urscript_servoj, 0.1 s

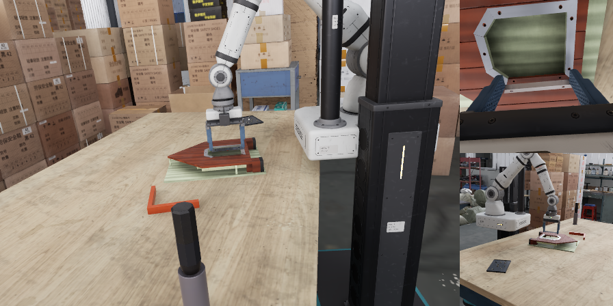R joints -94 36 119 0 25 89, 30 453 75, 0 0 -100, 7 -100 0, 92. Torso joints 503. Base. Camera -1004 390 427, 94 5 -34, 2 -100 -8
servoj([-1.6375, 0.6213, 2.0786, 0.0052, 0.4420, 1.5620])
rq_move(42)
set_torso([0.503])
set_base([0.000, 0.000, 0.0000])

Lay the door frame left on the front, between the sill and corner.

servoj([-1.6357, 0.6539, 2.0749, 0.0063, 0.4129, 1.5592])
rq_move(47)
